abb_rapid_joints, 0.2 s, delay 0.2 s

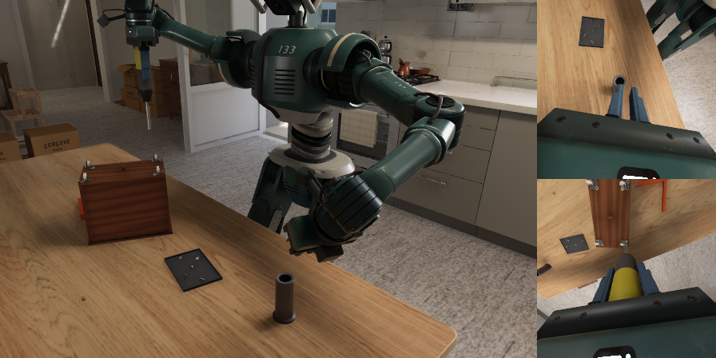R joints 123 52 -94 109 -63 104 70, 386 -218 431, 1 0 -100, -18 -98 0, 37. L joints 67 67 -75 63 -57 100 64, 419 414 195, -27 -63 -73, -92 39 0, 12. Torso joints 434. Base. Camera 881 824 577, -62 -68 -38, -74 67 1
T_ROB_R: MoveAbsJ [122.6,51.7,-93.8,109.4,-63.4,103.6,70.4], vmax, fine, tool0;
T_ROB_R: g_MoveTo 37.2;
T_ROB_L: MoveAbsJ [66.8,66.5,-74.8,63.5,-56.9,100.4,63.7], vmax, fine, tool0;
T_ROB_L: g_MoveTo 12.1;
Set_torso [434.2];
Set_base [0.0,0.0,0.0];

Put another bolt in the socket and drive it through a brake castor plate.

T_ROB_R: MoveAbsJ [122.8,51.6,-93.7,109.3,-63.3,103.7,70.4], vmax, fine, tool0;
T_ROB_R: g_MoveTo 0.9;
T_ROB_L: g_MoveTo 8.2;
Set_base [0.0,0.2,0.0];
